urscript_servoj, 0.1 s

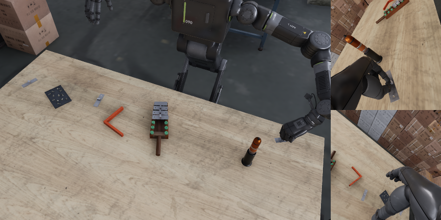R joints 13 116 20 119 -72 72 -143, 353 -337 473, 0 0 -100, 100 0 0, 96, tips 15 -12 123, 21 106 124, 4 106 125, -13 107 122, -28 104 102. L joints 22 80 -37 67 127 -66 -88, 366 557 88, 0 0 -100, -56 83 1, 0, tips 15 -36 124, 16 -55 125, 6 -44 67, -10 -42 59, -21 -41 53. Torso joints 318. Base. Camera 1194 317 1083, -58 -25 -77, -40 92 1
servoj([0.2274, 2.0311, 0.3539, 2.0855, -1.2592, 1.2625, -2.4927]) # right
rq_move(0) # right
set_thumb([0.015, -0.012, 0.123]) # right
set_index([0.021, 0.106, 0.124]) # right
set_middle([0.004, 0.106, 0.125]) # right
set_ring([-0.013, 0.107, 0.122]) # right
set_little([-0.028, 0.104, 0.102]) # right
servoj([0.3783, 1.4036, -0.6455, 1.1724, 2.2140, -1.1446, -1.5439]) # left
rq_move(255) # left
set_thumb([0.015, -0.036, 0.124]) # left
set_index([0.016, -0.055, 0.125]) # left
set_middle([0.006, -0.044, 0.067]) # left
set_ring([-0.010, -0.042, 0.059]) # left
set_little([-0.021, -0.041, 0.053]) # left
set_torso([0.318])
set_base([0.000, 0.000, 0.0000])

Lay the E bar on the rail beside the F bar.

servoj([0.3662, 1.4234, -0.6477, 1.3749, 2.1687, -1.0377, -1.3958]) # left
set_thumb([0.016, -0.042, 0.122]) # left
set_index([0.017, -0.050, 0.124]) # left
set_ring([-0.011, -0.042, 0.059]) # left
set_little([-0.021, -0.040, 0.054]) # left
